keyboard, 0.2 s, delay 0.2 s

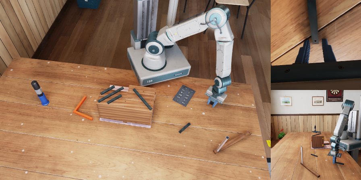R 487 1165 775, 0 100 -1, 78 0 -63, 25. Base. Camera 1937, 0 80 60, 100 0 0

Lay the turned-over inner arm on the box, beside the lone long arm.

> d11 r3 w13
